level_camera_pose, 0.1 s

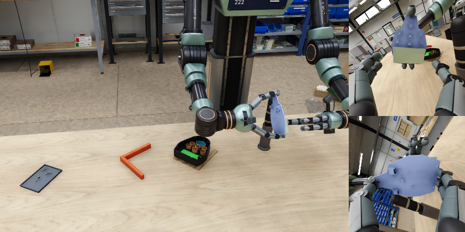R 330 508 840, 98 -1 18, 10 87 -48, 118, tips 0 -67 146, 12 67 147, -12 67 147. L 389 533 827, -99 1 -13, -11 50 86, 109, tips 0 64 145, 12 -63 147, -12 -63 147. Base. Camera 720, 0 52 85, 100 0 0
R583627460598499518510587452118t500500500i500500500m500500500 L597633457401501487489550586109t500500500i500500500m500500500 B500500500

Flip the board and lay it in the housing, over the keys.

R575628462597510520501586449103t500512503i500490502m500489502 L600633457401501487489550586110
